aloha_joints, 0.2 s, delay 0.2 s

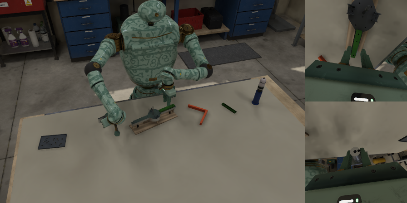R joints 106 33 -128 64 -112 125 -42, 488 -367 73, -59 -24 -77, 38 -93 0, 27. L joints 78 11 -70 99 122 -138 -122, 455 6 120, -1 0 -100, -97 -26 1, 29. Torso joints 249. Base. Camera 1555 -384 1159, -72 20 -66, 26 96 0
[1.361, 0.193, -1.214, 1.723, 2.121, -2.413, -2.130, 0.27, 1.843, 0.581, -2.231, 1.113, -1.948, 2.174, -0.737, 0.24, 0.249, 0.000, 0.000, 0.000]

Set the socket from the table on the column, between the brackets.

[1.361, 0.192, -1.214, 1.723, 2.121, -2.413, -2.130, 0.27, 1.892, 0.701, -2.091, 1.226, -1.953, 2.000, -0.602, 0.00, 0.249, 0.000, 0.000, 0.000]
